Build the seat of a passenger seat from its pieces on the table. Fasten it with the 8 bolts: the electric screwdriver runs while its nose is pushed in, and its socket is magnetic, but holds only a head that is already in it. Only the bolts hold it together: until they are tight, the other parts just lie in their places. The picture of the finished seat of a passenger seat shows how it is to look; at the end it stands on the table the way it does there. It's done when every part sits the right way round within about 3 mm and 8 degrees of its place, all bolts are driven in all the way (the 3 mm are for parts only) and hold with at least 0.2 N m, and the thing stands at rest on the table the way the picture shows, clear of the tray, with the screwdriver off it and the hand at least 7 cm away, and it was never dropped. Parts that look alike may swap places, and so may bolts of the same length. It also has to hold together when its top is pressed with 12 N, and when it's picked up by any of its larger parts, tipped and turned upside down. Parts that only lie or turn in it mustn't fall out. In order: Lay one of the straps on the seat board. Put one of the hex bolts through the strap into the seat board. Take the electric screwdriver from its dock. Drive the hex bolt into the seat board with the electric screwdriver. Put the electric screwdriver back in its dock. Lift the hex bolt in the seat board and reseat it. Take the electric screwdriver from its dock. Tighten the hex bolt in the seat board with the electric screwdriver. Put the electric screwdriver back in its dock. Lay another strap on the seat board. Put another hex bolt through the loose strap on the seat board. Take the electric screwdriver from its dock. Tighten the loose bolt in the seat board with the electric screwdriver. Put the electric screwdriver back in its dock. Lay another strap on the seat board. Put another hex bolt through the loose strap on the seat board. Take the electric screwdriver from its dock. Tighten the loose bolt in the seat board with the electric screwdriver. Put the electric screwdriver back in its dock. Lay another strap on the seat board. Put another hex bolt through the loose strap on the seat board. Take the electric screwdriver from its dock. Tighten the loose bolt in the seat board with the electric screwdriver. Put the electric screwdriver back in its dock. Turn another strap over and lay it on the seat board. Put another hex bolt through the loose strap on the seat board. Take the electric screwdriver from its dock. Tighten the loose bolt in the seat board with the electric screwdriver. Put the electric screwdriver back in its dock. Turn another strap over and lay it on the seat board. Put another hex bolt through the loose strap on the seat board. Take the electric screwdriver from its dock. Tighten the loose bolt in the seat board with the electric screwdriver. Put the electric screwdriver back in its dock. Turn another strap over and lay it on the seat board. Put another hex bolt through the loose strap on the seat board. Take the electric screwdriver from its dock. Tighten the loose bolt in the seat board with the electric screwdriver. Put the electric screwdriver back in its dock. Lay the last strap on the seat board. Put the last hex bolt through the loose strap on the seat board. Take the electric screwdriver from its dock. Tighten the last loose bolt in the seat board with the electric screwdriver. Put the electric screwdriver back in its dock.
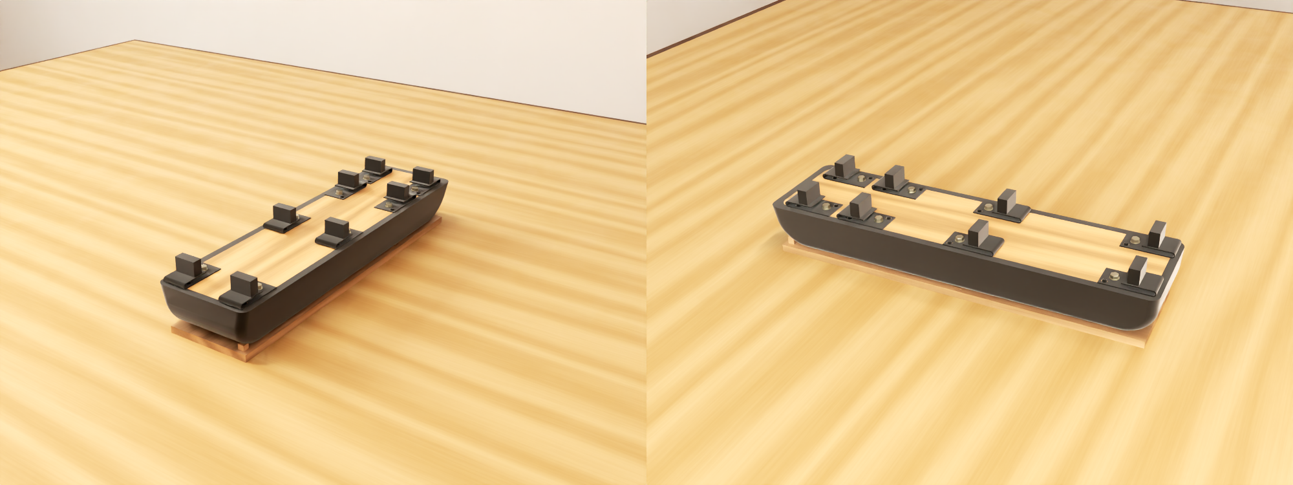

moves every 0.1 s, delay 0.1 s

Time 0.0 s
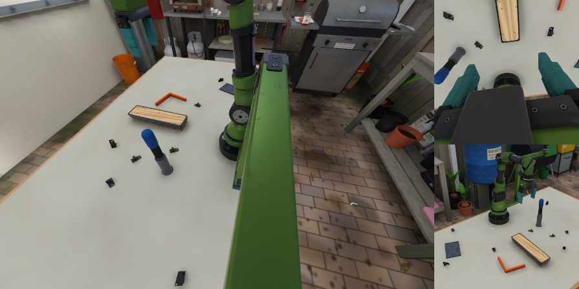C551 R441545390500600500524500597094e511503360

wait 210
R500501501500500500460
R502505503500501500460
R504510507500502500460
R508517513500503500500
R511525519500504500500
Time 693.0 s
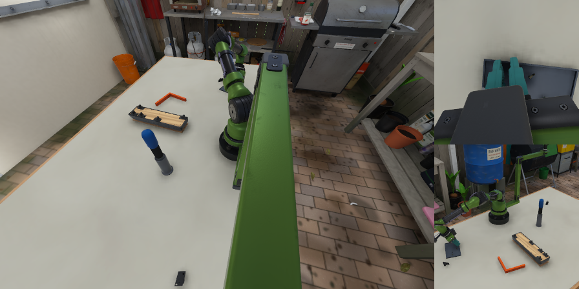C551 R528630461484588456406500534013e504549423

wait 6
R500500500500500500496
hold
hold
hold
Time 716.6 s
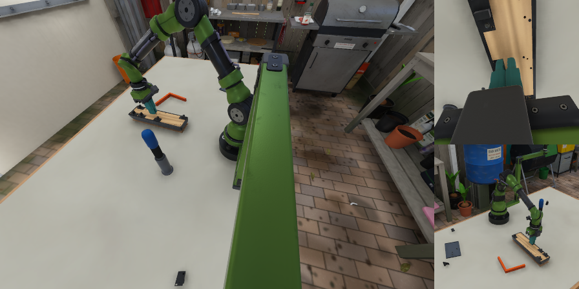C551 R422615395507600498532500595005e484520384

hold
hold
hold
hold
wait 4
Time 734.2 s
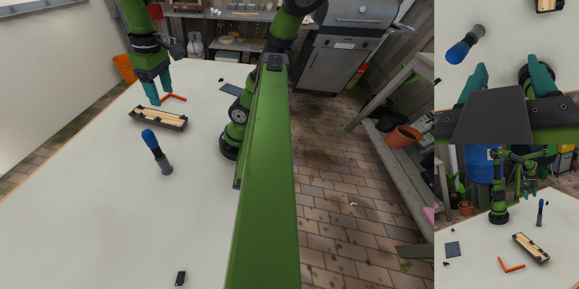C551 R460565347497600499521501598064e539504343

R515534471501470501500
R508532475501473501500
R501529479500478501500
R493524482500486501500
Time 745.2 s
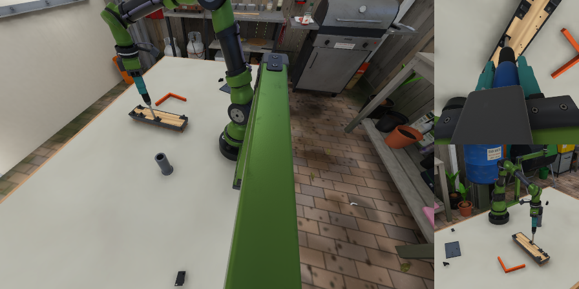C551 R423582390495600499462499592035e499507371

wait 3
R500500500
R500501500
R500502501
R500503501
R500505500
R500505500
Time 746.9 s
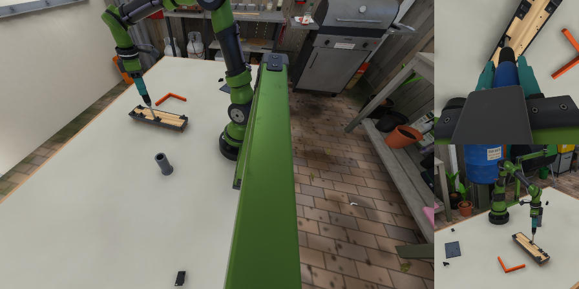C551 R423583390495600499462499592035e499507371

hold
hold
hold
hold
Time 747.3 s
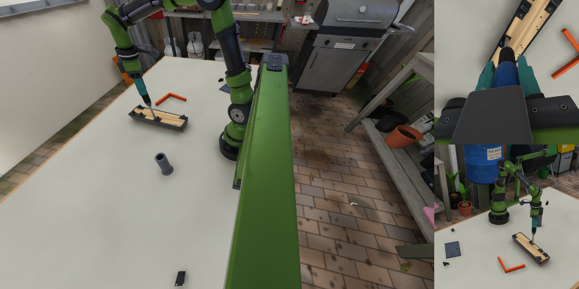C551 R423583390495600499462499592035e499507371

hold
hold
hold
R501504500
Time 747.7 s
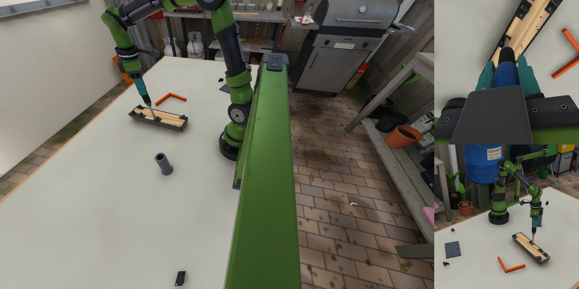C551 R423583390495600499462499592035e499507371

hold
R500504501
R500504500
hold
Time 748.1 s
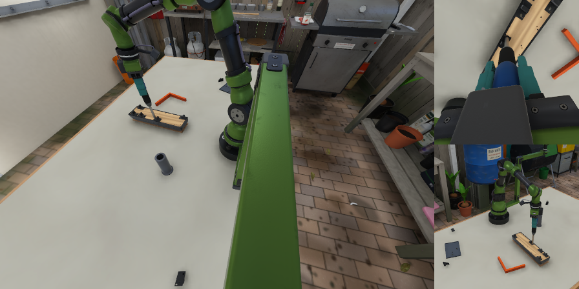C551 R423584390495600499462499592035e499507371

hold
hold
R500504500
R500505500
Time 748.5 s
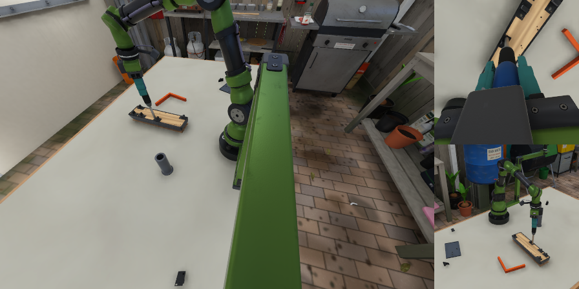C551 R423584390495600499462499592035e498507371

hold
R500504499
hold
hold
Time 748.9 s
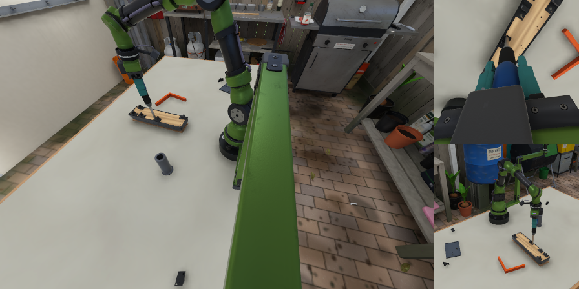C551 R423584390495600499462499592035e498507371

hold
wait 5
R500503500
R500501500
R501500501499500501500
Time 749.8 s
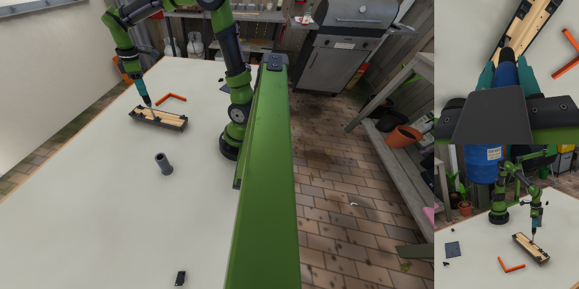C551 R423584390495600499462499592035e498507371

R505501504497500503500
R508501507495500505500
R510502509494500507500
R510502509494500507500
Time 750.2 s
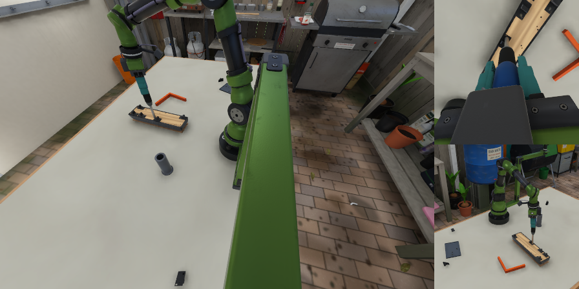C551 R425583392491599495462501592035e501506371

R510502509495500506500
R510502509495501506500
R511503510494501507500
R511504510494500507500
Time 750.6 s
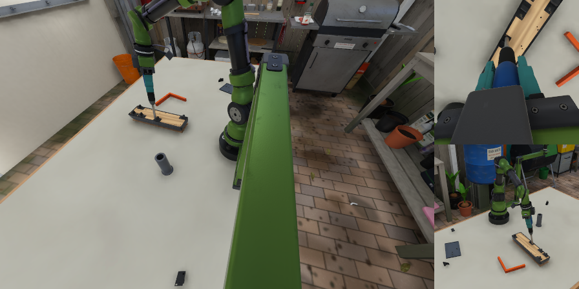C551 R429584395480597486461506592035e507505371

R510505509495500506500
R510505508495500506500
R510505508495500505500
R508504506497500503500
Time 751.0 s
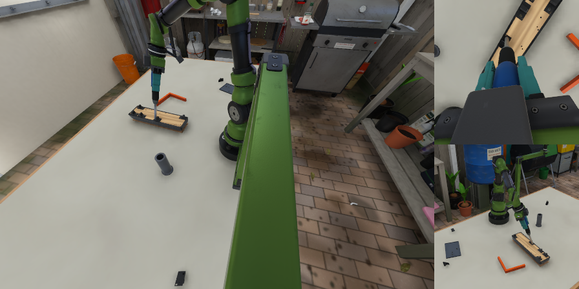C551 R433585399468592476460510591035e511504371

R505502503499500501500
R503499502
R502496501
R503492502
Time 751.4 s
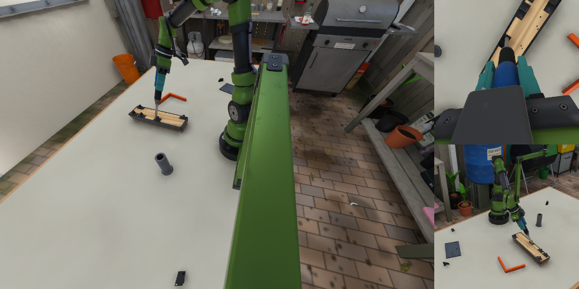C551 R436586401464589473460512591035e512504372

R505486502
R506483497
R506485487500500498500
R505486475502500496500
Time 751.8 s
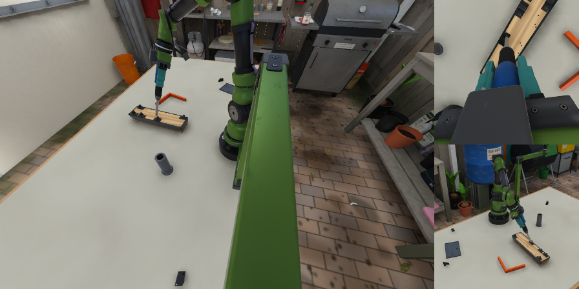C551 R438581401465590473460511591035e513503369

R505485465504499495500
R507485457504499495500
R509485452504500495500
R509486450505500495500
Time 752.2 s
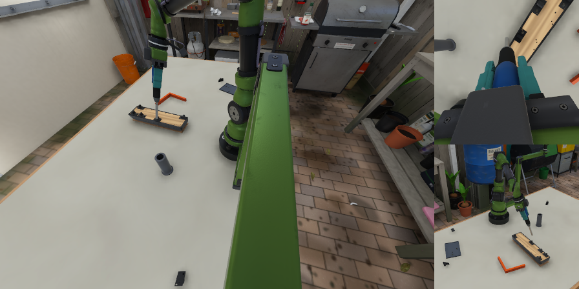C551 R440574384472594478460509591035e521501354

R509486450505500494500
R507486451504500494500
R506488452504500495500
R506490453504500495500e510503484
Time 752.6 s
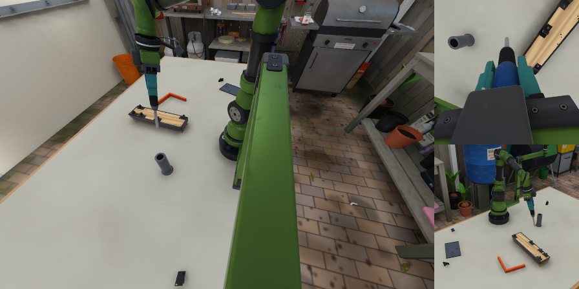C551 R443569365479597485461506592035e527502346

R506492453504500495500
R506493453504500495500
R506494451504499494500
R505495454504500495500
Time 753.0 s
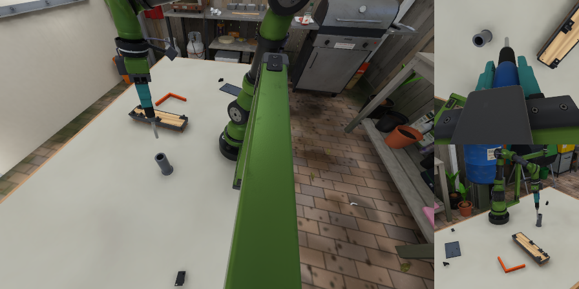C551 R446566344487599492462503592035e531503341

R505496459504500496500
R505502467503500496500
R503512479
R501522489500500499500e492499503
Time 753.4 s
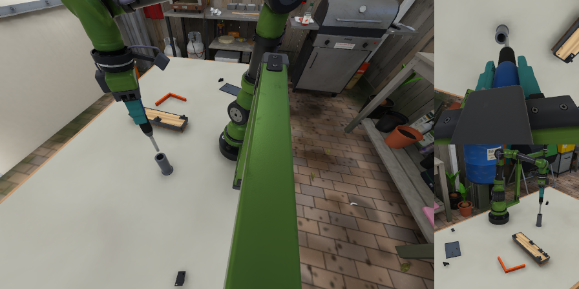C551 R448566325495600498462499593035e527502344

R500529496
R499532500
R500532500
R500529501
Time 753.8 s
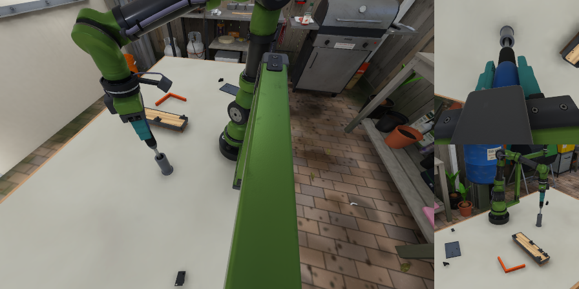C551 R448579323495600498462500593035e522502348

R500525501
R500520500
R500514500
R500510500
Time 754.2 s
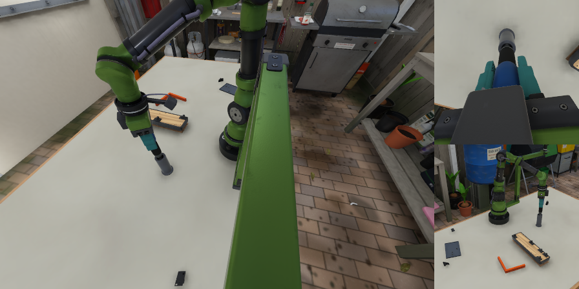C551 R448589323495600498462500593035e517502352

R501507500
R501504500
hold
hold
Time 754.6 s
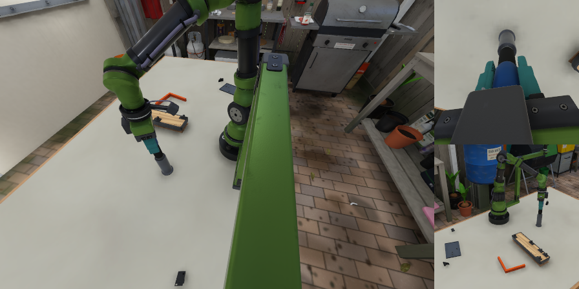C551 R448593324495600498462500592035e515502355

hold
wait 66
R500501499500500500529
hold
R500500499
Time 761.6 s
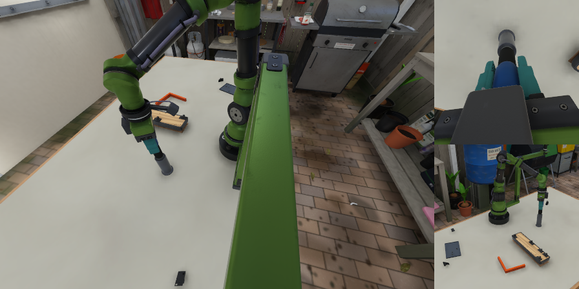C551 R448593324495600499462499593035e515502355

R500500500
hold
hold
R502499501
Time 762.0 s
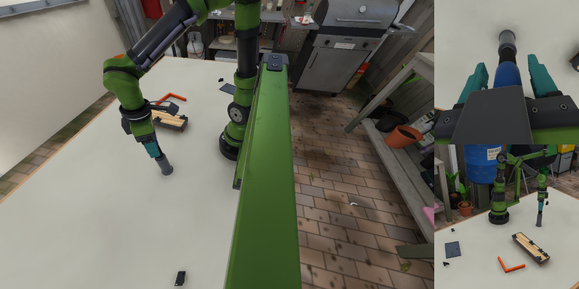C551 R448593323495600498462500592064e515502355

R505497502
R510493505
R514488506501499500500e535502462
R513484505500498500500
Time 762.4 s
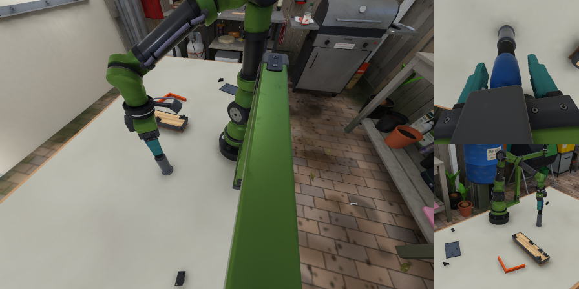C551 R452590325495600498462500592064e520502349

R508480503500497500500
R501475501500496500500
R495472498500495499500
R490468496500494499500
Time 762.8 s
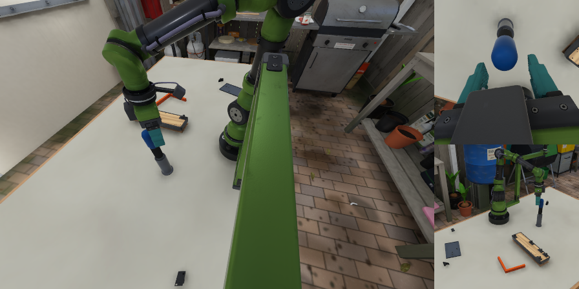C551 R454581326495600498457499590064e531503339

R486462494500492499500
R482458492500490499530
R479455492499489500500
R479455488499487500500
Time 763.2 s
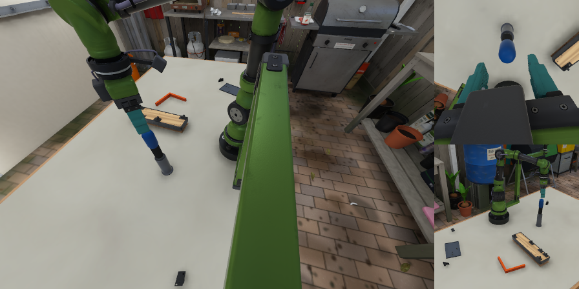C551 R447564323496600497446500584064e525502345

R480458479499484500500
R482463468499482500500
R486469459499480500500
R490477452499478500500
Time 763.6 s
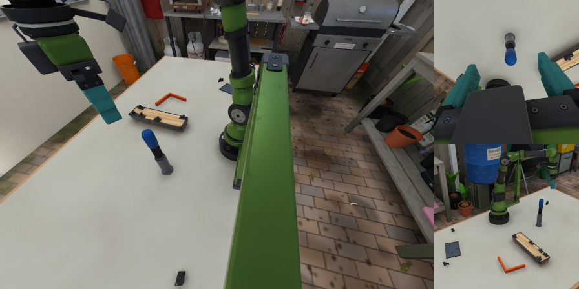C551 R439546312497600495427501568094e506503359

R493486448498477500500
R497496447498477500500
R501504448498477501500
R506511450498477501500
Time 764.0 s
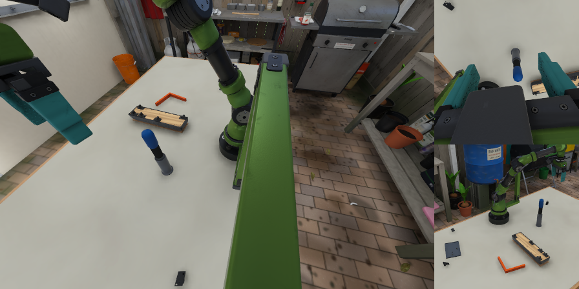C551 R437541291500600493408503540094e486511351

R511518453498477501500e484514478
R516525457498478501500
R520533461497480501500
R523539468497482501500
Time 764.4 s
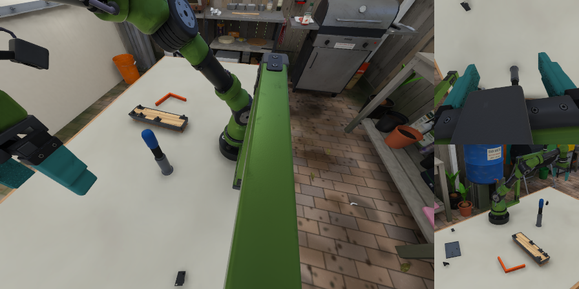C551 R443552269502599490400502504094e478518340

R524543477498485501500e489507505
R525544483498487501500
R524543486498488501500
R522539489498489500500
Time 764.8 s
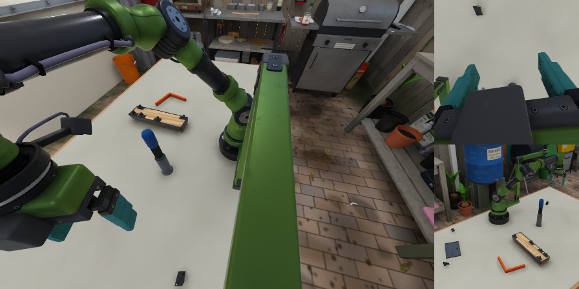C551 R452569261502599488401501485094e475520342

R519533492498492500500
R514525494499494500500
R509516496500496500500e494506500
R505509499500498500500
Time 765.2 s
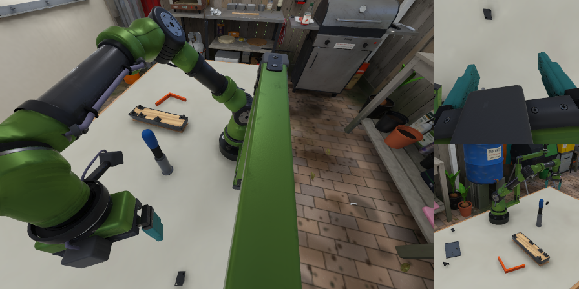C551 R460582257503599487404500473094e472523342

hold
R501500500
hold
hold
R500500500
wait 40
R500501499500500500460
R501503498500500500460
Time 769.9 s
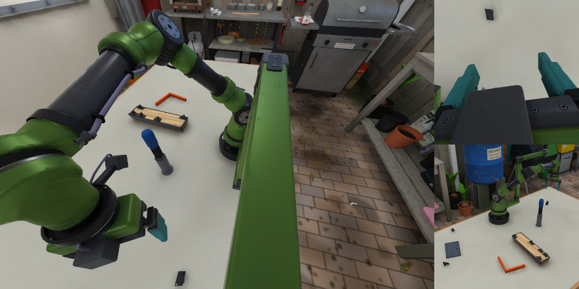C551 R461583257504599487404500472094e471524342

R503506495501502500460
R507511490501504500500
R510516484502505500460
R512523479503506500460
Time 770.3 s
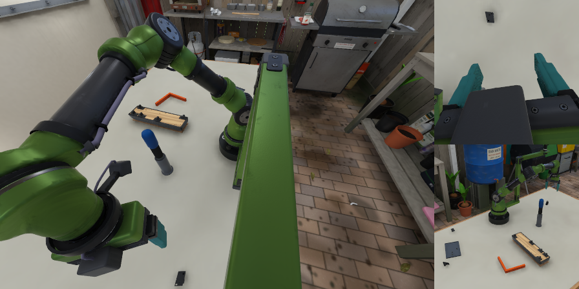C551 R462586255503599488403500475075e470525339

R513529476503507501473
R515532475503508501500
R516533475503509501500e500519469
R515532477503508501500
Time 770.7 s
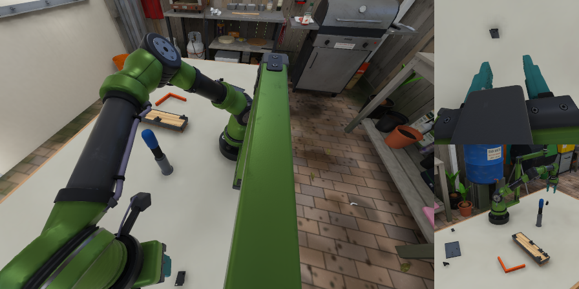C551 R468598245502600492401500485042e470530327

R513529480502507501500
R510525484501506501500
R508521489501504500500
R505515495
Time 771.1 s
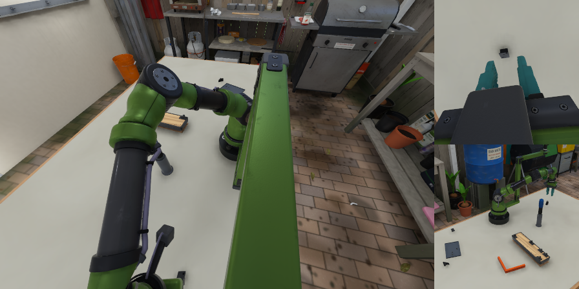C551 R474612235500600496400500497034e472539313

R502509499
R500504500
hold
hold
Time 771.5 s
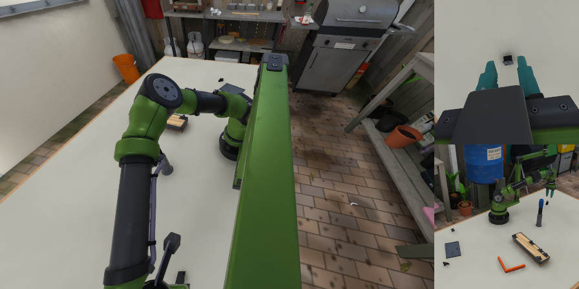C551 R475615235500600497400500498034e471540313

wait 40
R500501500
R500505502
R500509504
R500515506
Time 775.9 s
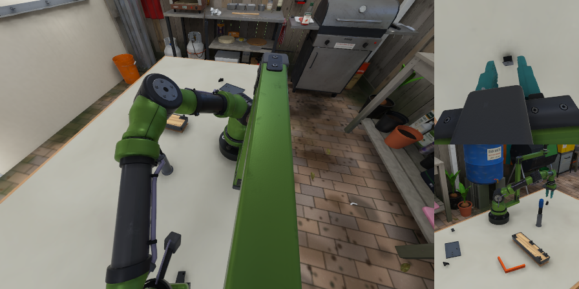C551 R475617235500600497400500498034e471541313

R501519507
R501518505e493509501
R500516502
R499514500
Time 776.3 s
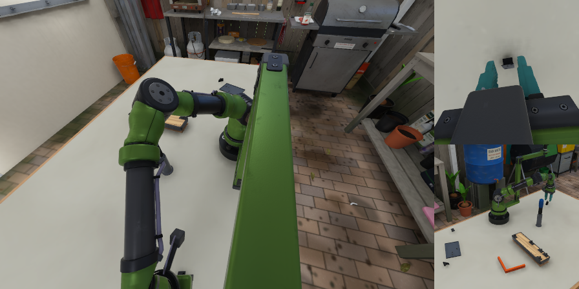C551 R475624237500600497400500498034e469543314

R500513499
R500511500
R500508500
hold
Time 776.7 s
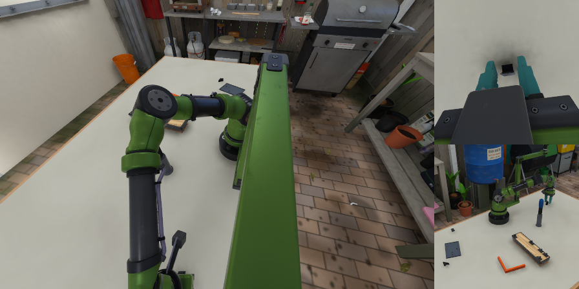C551 R475629237500600497400500498034e468546313

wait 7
R500500500500500500466
hold
hold
hold
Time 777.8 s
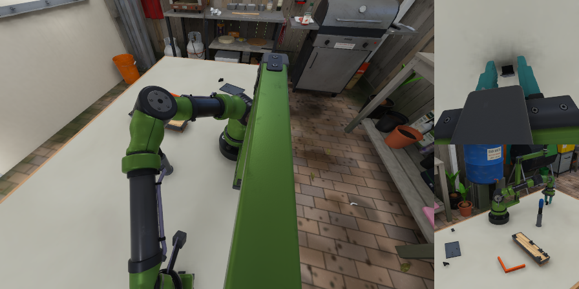C551 R475630237500600497400500498034e468546312

hold
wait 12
R500499500
R500496500
R500491502500501500500
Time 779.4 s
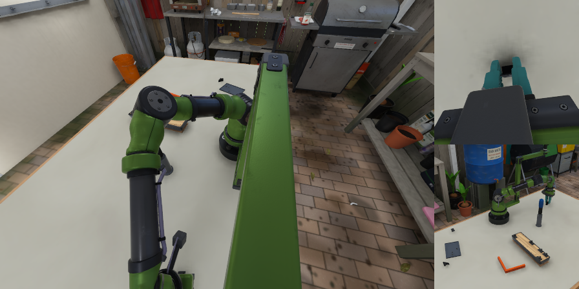C551 R475630237500600497400500498020e468546312

R499487506500503500500
R497485511500504500500
R494486518500507500500
R490490526501511500500
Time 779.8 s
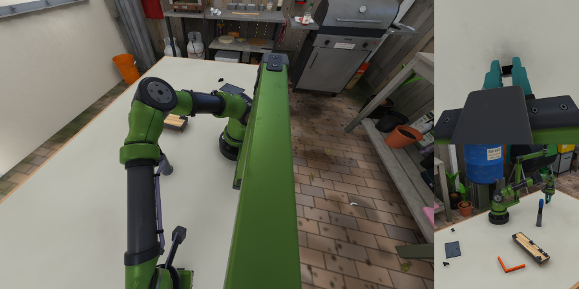C551 R475625240500600496400500501020e468542316

R487495533501515499500e492488528
R486499537501517499500
R485501541501518500500
R485501543501519500500
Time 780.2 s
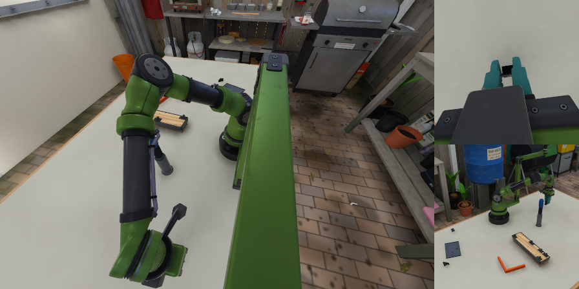C551 R469622256499600497403500525020e465534331

R487503539501517500500e498489532
R489506533501514500500
R491507525500511500500
R492506518500508500500
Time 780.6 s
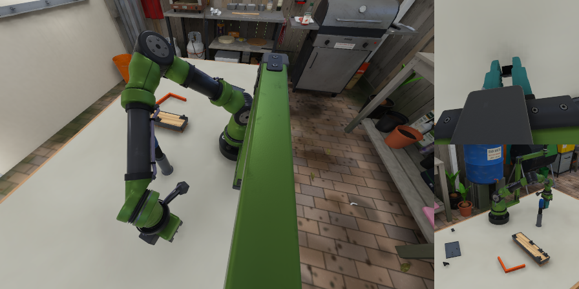C551 R463624272499600498412500548020e464531343

R494506512501505500500
R496506508501504501500
R497508505
R497510503500501500500
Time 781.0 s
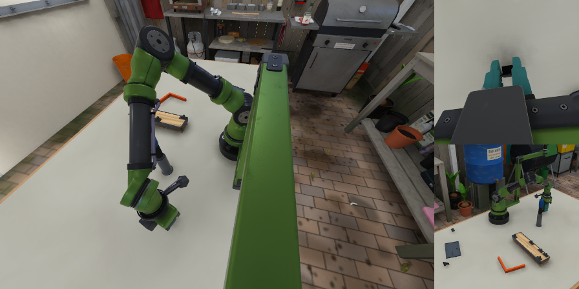C551 R461627277498600499416499555020e464530345

R499510501
R500508501
hold
R500502500
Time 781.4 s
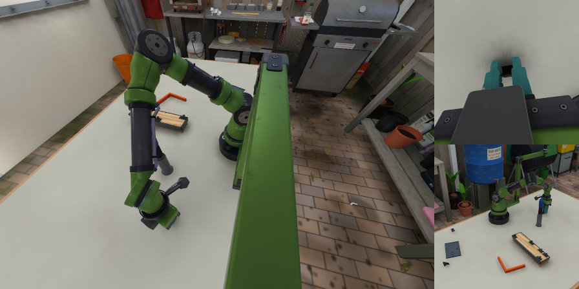C551 R461630277498600499416499555020e463532345

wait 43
R501501499500500500515
hold
hold
R500501499499500500500
hold
